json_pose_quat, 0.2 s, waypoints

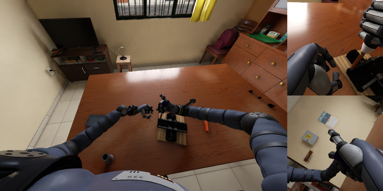R 420 -23 227, -74 61 28, 66 74 13, 0, tips 68 95 78, 21 33 75, 5 28 64, -11 26 57, -27 35 69. L 465 8 72, -21 -76 -61, -97 26 0, 3, tips 18 -34 106, 18 -60 108, 7 -44 74, -10 -40 66, -22 -39 59. Base. Head 9 50. Camera 127 12 692, 63 10 -77, 16 -99 0
{"right": {"position": [0.420, -0.023, 0.227], "rotation": [0.733, -0.166, -0.576, -0.322], "gripper": 0.000, "thumb": [0.068, 0.095, 0.078], "index": [0.021, 0.033, 0.075], "middle": [0.005, 0.028, 0.064], "ring": [-0.011, 0.026, 0.057], "little": [-0.027, 0.035, 0.069]}, "left": {"position": [0.465, 0.008, 0.072], "rotation": [0.350, 0.548, -0.712, 0.267], "gripper": 0.003, "thumb": [0.018, -0.034, 0.106], "index": [0.018, -0.060, 0.108], "middle": [0.007, -0.044, 0.074], "ring": [-0.010, -0.040, 0.066], "little": [-0.022, -0.039, 0.059]}, "base": [0.000, 0.000, 0.000], "head": [0.163, 0.873]}

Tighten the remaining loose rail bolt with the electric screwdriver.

{"right": {"position": [0.420, -0.023, 0.228], "rotation": [0.732, -0.166, -0.577, -0.322], "thumb": [0.064, 0.095, 0.079], "index": [0.021, 0.033, 0.070], "middle": [0.005, 0.031, 0.059], "ring": [-0.011, 0.029, 0.053], "little": [-0.027, 0.036, 0.066]}, "left": {"middle": [0.006, -0.043, 0.074], "ring": [-0.010, -0.040, 0.065], "little": [-0.021, -0.039, 0.059]}, "head": [0.161, 0.873]}
